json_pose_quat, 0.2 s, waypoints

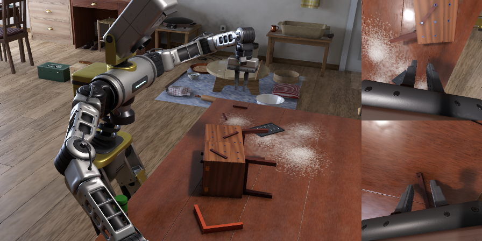R 407 -623 28, 0 0 -100, 51 -86 0, 36. L 400 309 312, -1 0 -100, -100 0 1, 22. Base. Camera 767 -1263 885, -33 85 -41, 93 38 2
{"right": {"position": [0.407, -0.623, 0.028], "rotation": [0.001, 0.964, 0.266, -0.003], "gripper": 0.036}, "left": {"position": [0.400, 0.309, 0.312], "rotation": [0.003, 0.708, -0.707, -0.002], "gripper": 0.022}, "base": [0.000, 0.000, 0.000]}

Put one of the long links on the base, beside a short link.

{"right": {"position": [0.407, -0.623, 0.022]}, "left": {"position": [0.401, 0.308, 0.312], "rotation": [0.003, 0.708, -0.707, 0.001]}, "base": [0.000, 0.000, 0.001]}
